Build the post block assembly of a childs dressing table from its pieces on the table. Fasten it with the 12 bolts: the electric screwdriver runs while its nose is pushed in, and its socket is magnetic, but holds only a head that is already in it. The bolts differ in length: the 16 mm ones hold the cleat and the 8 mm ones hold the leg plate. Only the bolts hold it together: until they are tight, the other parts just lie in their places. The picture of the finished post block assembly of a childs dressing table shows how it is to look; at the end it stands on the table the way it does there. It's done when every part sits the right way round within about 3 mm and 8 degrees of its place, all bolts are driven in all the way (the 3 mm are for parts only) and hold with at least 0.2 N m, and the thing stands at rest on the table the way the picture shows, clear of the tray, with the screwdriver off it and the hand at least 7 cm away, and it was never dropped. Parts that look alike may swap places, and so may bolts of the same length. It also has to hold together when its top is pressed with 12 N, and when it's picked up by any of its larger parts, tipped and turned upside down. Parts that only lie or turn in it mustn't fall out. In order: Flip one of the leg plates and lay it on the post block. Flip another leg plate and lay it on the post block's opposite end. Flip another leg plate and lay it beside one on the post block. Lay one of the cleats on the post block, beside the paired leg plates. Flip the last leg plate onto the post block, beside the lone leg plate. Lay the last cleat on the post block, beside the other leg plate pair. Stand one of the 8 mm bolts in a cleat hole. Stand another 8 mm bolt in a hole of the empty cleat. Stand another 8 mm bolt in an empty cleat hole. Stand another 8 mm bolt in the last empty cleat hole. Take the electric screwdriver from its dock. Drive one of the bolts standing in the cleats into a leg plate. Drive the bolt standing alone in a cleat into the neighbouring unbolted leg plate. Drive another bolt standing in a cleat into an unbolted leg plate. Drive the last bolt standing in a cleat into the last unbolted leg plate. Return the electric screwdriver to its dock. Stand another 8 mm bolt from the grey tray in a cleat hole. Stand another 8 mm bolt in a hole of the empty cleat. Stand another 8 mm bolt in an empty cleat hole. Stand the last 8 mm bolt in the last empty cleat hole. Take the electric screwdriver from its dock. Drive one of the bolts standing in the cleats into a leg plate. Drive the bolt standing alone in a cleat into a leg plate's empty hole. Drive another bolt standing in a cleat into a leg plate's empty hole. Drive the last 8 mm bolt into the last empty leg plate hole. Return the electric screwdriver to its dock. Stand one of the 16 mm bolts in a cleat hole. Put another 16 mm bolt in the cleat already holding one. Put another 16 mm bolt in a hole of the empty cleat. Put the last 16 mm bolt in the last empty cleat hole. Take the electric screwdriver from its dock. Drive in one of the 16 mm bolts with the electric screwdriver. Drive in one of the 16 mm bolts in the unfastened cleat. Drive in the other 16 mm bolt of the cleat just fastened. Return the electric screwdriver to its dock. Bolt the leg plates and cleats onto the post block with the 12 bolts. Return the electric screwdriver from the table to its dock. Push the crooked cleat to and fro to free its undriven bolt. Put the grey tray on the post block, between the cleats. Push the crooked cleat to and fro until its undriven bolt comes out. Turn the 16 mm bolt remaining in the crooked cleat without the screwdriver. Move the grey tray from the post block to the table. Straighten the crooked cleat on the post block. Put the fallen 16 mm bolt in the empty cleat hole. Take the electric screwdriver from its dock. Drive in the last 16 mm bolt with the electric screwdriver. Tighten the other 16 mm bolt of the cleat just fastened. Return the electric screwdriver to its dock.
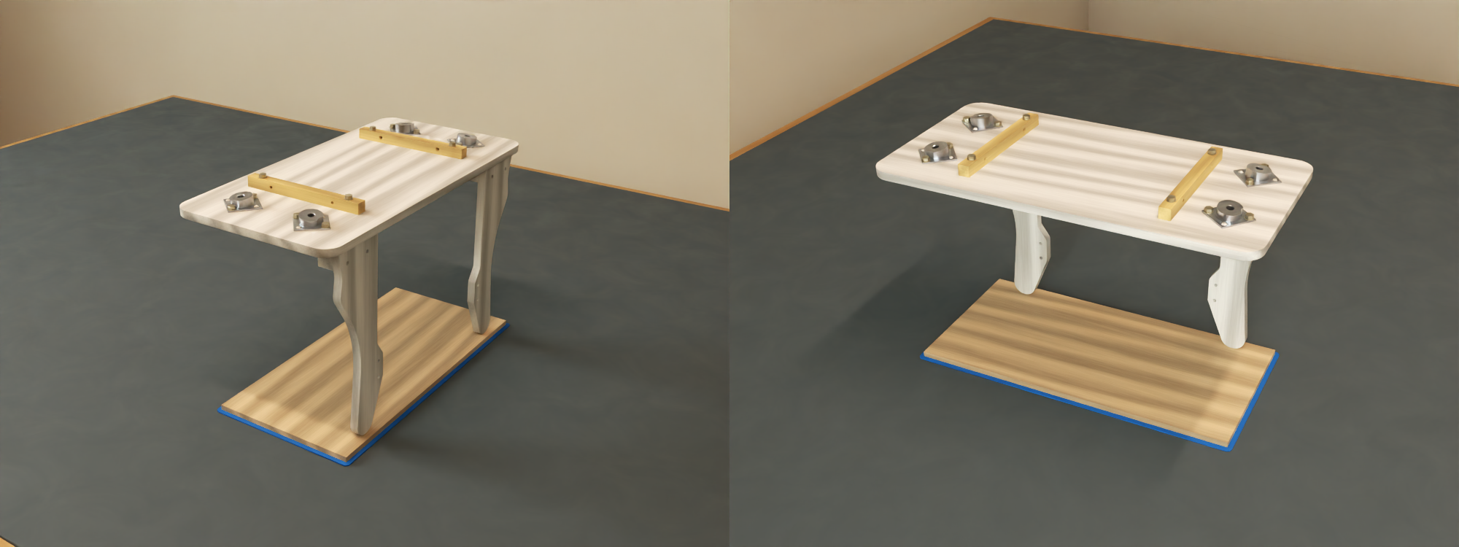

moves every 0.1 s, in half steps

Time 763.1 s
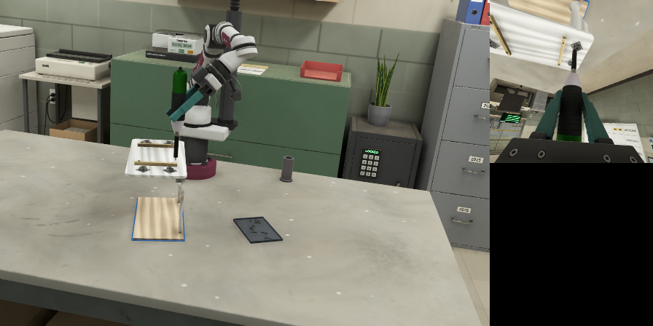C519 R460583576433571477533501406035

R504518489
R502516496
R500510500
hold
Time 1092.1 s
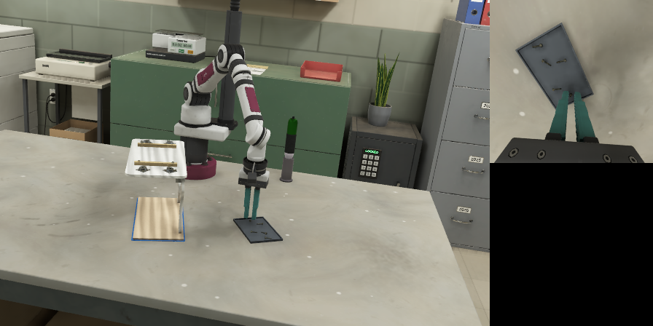C519 R517661608500600507402499519011

R500518500
R500514500
hold
R500504500
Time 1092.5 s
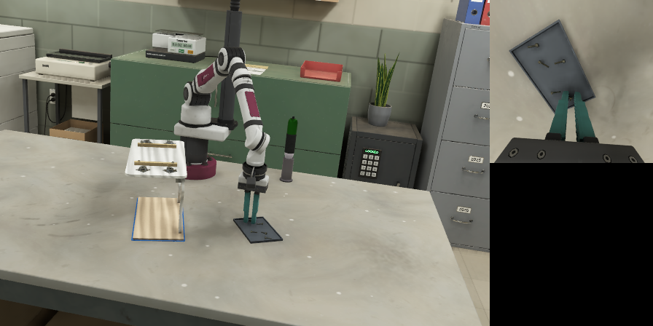C519 R517665608500600507402499521011

hold
R500502500500500500489
hold
hold
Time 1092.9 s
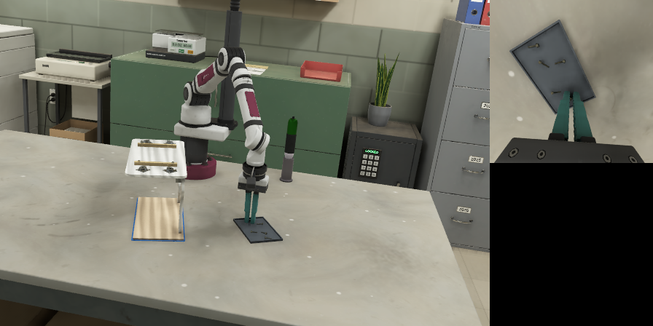C519 R518665608501600507402499521006

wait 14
R499496498
R499490498
R494480502501502504500
R487472510503506508500
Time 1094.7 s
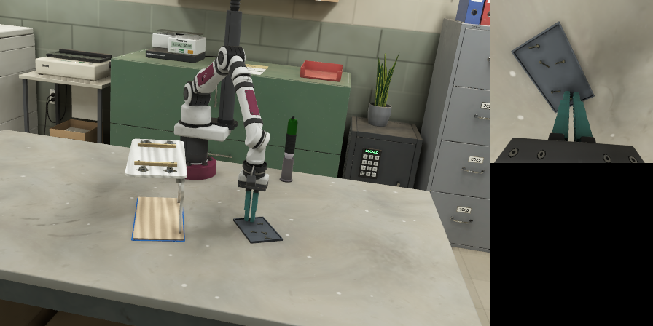C519 R517663608500600507402498521006

R478468517505510514500
R467466522507514520500
R459464525506518525500
R455464526506522528500
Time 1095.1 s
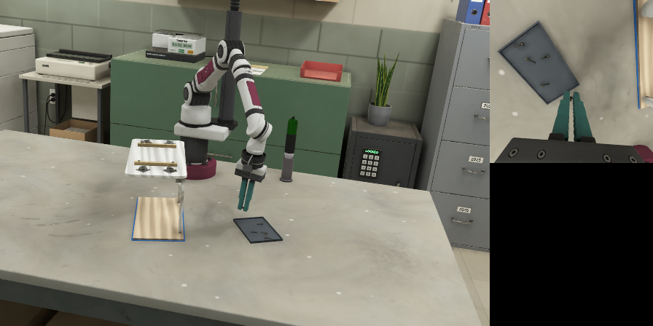C519 R512657612491599510405488529006

R453462525503522530500
R454456522499522533500
R459452518495522534500
R461450514493522530500
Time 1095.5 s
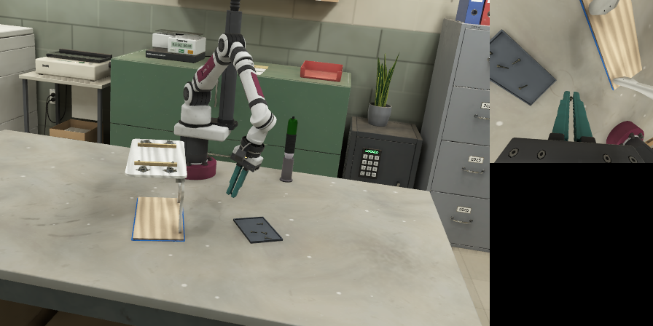C519 R501646617470595512417468546006

R464450509490522530500
R466450505487522530500
R470446503484520529500
R472446503483520528500
